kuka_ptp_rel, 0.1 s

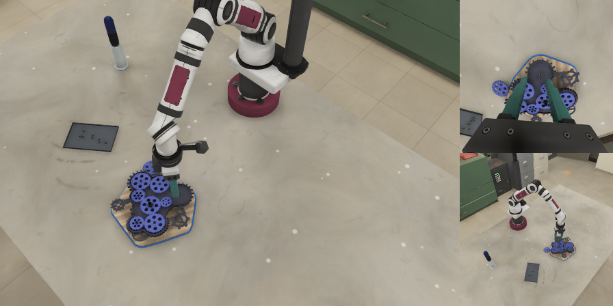R joints -13 42 94 -15 52 38, 426 91 71, 0 -2 -100, 62 79 -2, 39. Camera 731 574 1024, -42 -39 -82, -68 73 0

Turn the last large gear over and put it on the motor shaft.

PTP_REL {A1 1.05, A2 -0.67, A3 0.97, A4 0.45, A5 -0.58, A6 -4.87}
GRIP(44.4)
